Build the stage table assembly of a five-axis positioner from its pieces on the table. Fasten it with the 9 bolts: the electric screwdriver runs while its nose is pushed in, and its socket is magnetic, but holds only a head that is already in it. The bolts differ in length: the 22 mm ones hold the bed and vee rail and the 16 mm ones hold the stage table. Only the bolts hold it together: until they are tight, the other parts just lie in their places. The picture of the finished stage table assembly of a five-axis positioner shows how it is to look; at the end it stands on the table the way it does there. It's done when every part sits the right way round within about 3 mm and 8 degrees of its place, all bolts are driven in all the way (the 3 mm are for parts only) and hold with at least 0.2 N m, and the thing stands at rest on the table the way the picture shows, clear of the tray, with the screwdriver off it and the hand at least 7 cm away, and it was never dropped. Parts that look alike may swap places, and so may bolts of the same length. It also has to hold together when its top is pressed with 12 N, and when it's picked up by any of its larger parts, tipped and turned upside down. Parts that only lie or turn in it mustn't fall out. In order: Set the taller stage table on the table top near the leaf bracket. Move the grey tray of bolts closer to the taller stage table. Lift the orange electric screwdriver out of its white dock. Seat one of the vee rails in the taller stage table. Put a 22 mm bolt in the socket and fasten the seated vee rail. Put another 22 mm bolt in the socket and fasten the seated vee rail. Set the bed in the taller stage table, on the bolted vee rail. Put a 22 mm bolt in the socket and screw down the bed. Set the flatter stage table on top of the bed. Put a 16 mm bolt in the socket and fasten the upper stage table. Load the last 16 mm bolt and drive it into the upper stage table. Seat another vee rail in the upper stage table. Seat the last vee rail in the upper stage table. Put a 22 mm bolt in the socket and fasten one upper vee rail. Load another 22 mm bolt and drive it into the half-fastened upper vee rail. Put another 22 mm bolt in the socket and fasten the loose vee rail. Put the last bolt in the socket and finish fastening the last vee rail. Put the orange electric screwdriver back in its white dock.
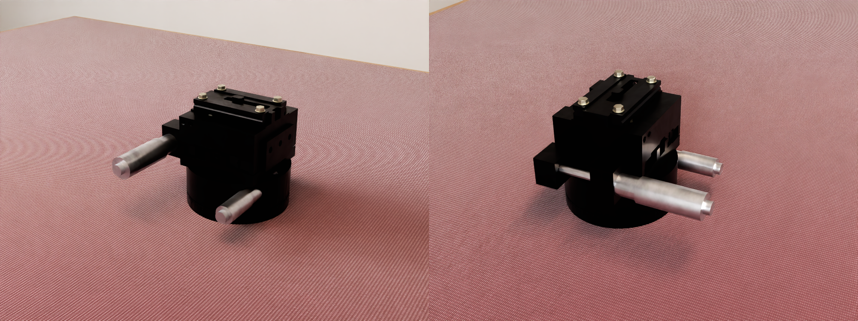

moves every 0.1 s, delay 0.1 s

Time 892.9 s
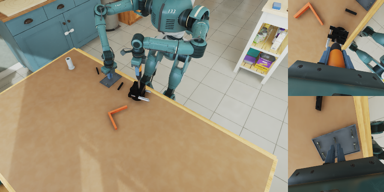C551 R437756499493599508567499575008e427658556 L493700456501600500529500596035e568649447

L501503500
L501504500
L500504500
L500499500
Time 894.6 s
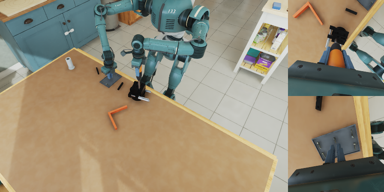C551 R437756499493599508567499575008e427658556 L493702456501600500529500596035e568650447

hold
L501499501
hold
L500499502
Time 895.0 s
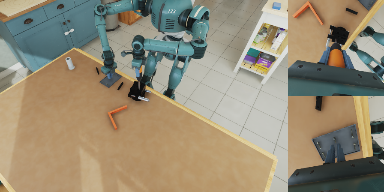C551 R437756499493599508567499575008e427658556 L493702455501600500529500596035e568650447

hold
L499499501
hold
L499499500
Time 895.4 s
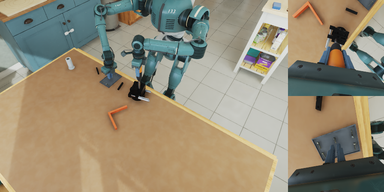C551 R437756499493599508567499575008e427658556 L493702456501600500529500596035e568650447

L499499500
L499498499
hold
L500498499
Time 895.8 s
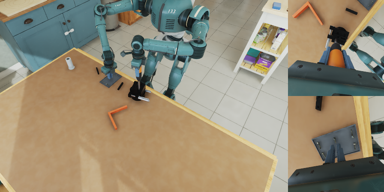C551 R437756499493599508567499575008e427658556 L493702456501600500529500596035e568650447

L501498499
L501498500
hold
L500499501
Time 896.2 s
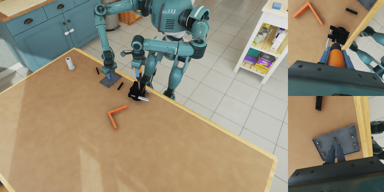C551 R437756499493599508567499575008e427658556 L493702455501600500529499596035e568650447

hold
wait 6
L500499500
L500501500
L500502500
